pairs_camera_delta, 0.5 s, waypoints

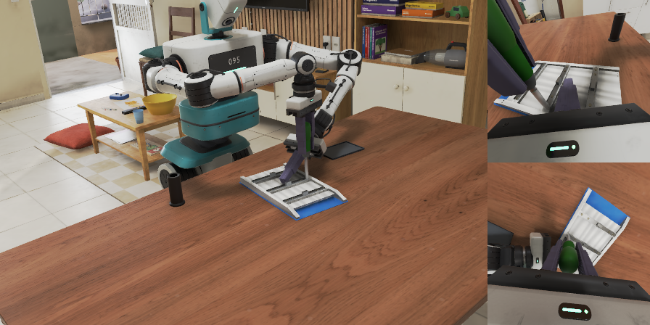R 190 -46 1615, 8 92 38, -61 35 -71, 35. L 127 50 1650, -51 73 -45, -79 -18 59, 0. Base. Camera 722, -7 -92 -39

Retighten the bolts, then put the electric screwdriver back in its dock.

R: position x=-1 y=+2 z=+0 rotation rx=+0.0 ry=+0.0 rz=+0.1 grip=-35 | L: position x=+1 y=+4 z=+3 rotation rx=+0.7 ry=+0.0 rz=-0.2 | base forward=+0 left=+0 turn_left=+0.0
